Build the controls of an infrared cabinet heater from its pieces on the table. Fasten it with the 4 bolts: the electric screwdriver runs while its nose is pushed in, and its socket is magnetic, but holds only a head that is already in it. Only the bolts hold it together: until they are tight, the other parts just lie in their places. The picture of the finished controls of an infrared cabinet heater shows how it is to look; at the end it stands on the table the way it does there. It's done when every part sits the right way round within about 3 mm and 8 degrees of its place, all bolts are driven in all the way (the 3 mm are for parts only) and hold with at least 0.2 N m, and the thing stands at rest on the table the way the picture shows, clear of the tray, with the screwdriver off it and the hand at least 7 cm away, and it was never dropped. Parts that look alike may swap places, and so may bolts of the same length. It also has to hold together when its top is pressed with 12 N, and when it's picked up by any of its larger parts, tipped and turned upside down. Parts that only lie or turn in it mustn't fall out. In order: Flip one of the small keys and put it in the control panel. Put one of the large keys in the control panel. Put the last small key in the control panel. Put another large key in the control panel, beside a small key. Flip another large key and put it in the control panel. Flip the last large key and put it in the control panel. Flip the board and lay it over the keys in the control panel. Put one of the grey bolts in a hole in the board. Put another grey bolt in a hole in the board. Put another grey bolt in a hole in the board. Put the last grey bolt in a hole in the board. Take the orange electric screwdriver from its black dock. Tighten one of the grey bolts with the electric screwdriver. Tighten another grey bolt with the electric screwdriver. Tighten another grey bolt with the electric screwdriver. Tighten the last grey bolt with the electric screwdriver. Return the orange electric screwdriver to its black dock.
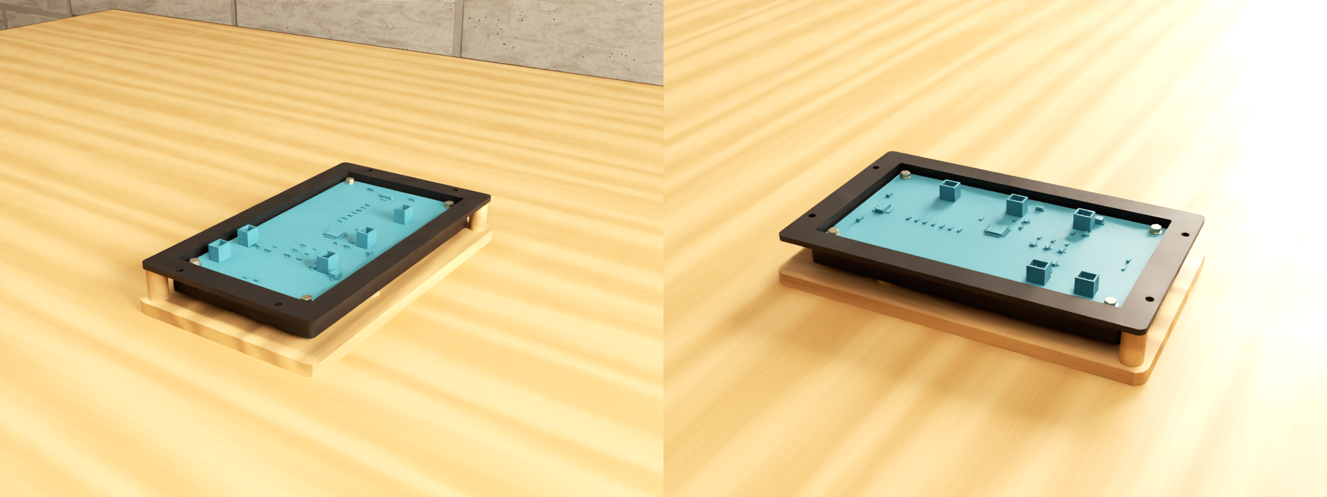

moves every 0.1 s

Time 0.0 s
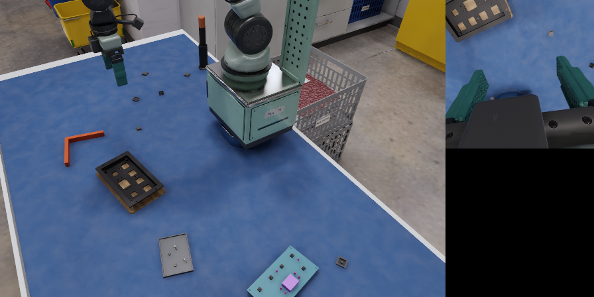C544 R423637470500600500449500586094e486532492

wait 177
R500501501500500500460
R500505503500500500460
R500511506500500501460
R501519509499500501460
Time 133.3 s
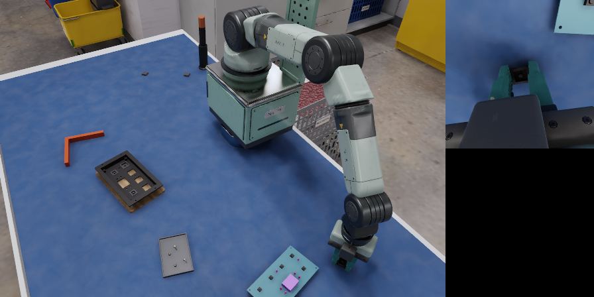C544 R575710365500600500415500553024e558597423

R490484505500501500500
R479487510500502500500
R467489515501502500500
R458488519501502500500
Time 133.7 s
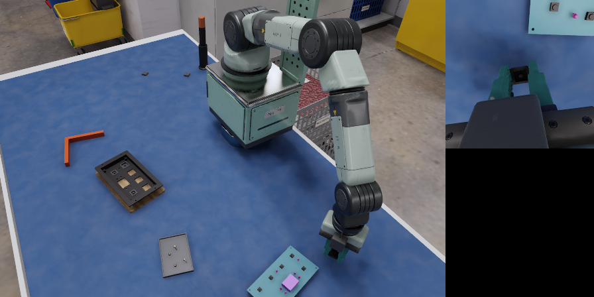C544 R570705367500600500416500554024e554587424

R452488522500503500500
R452489524500503500500
R451489524501503500500
R448490524501503500500
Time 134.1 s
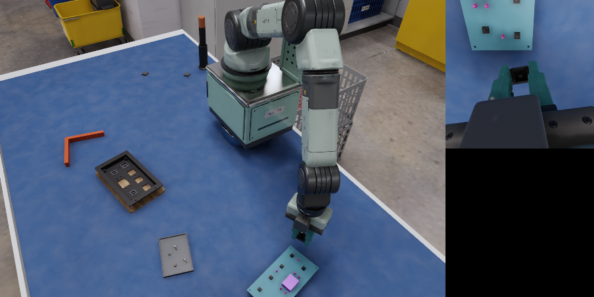C544 R547700378500600500418500558024e542575425

R448492523500503500500
R450494523500503500500
R448494524500503501500
R449494524501503501500
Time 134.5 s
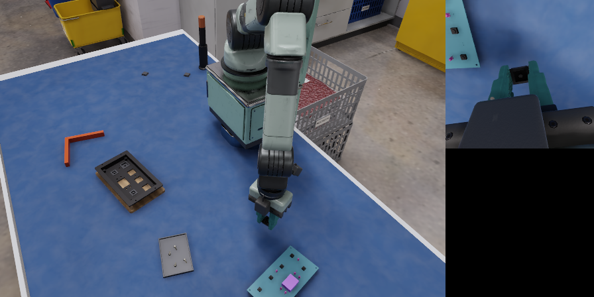C544 R525697387500600500421500561024e528566427

R449495524501503500500
R448497523500503500500
R448498523500503500500
R448498523500503500500
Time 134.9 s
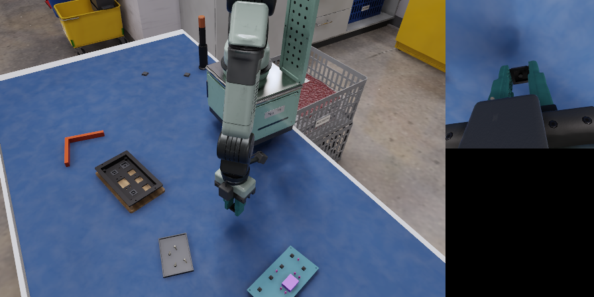C544 R504695397500600500424500565024e512562430

R447498524501503500500
R449499523500503500500
R449500523500503501500
R447501524500503501500
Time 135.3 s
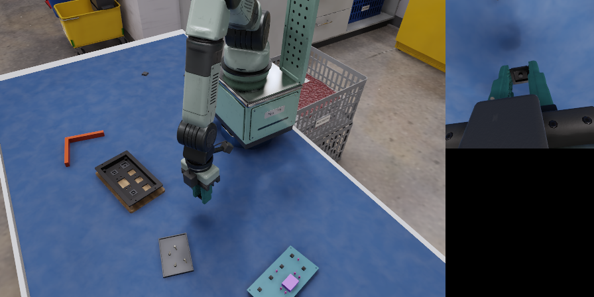C544 R482695406500600500427500568024e495560434

R448503524501502500500
R449505524501502500500
R450507524500503500500
R450507524500503500500
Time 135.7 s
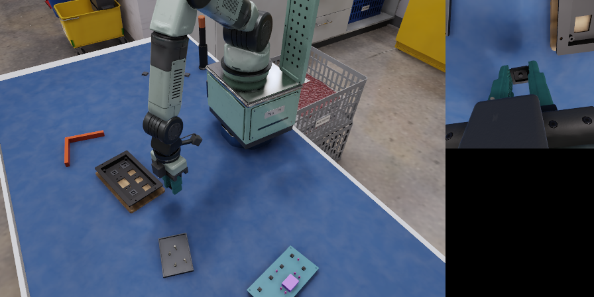C544 R461697416501600501429500570024e479562440

R451507522500503500500
R457506519500502501500
R465506515500502501500
R474508512
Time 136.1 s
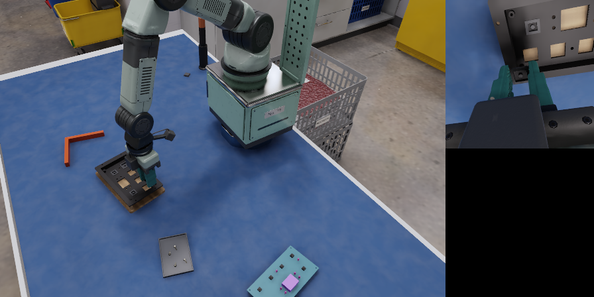C544 R442699424500600501431500573024e466566447

R486510507
R495512503
R499509501
hold
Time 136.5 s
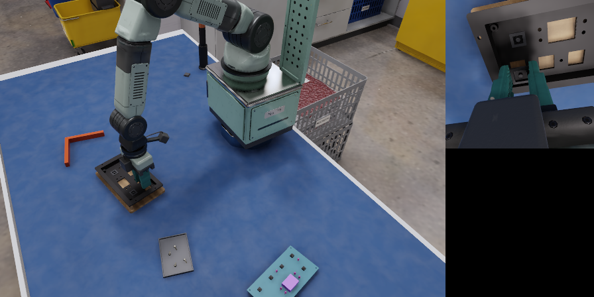C544 R439704426500600501432500573024e462570447

hold
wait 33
R500501499
R500502499499501500500
R501504499
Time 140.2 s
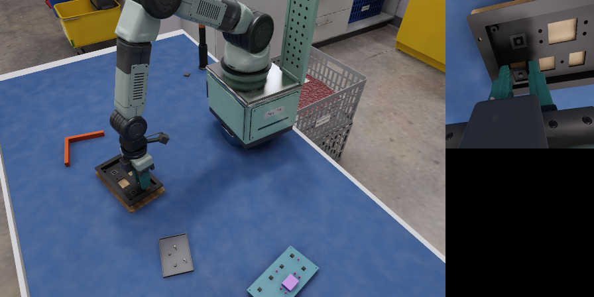C544 R439704426500600500432500574024e462570447

R501505500
R501505500
R501505499
R501505499
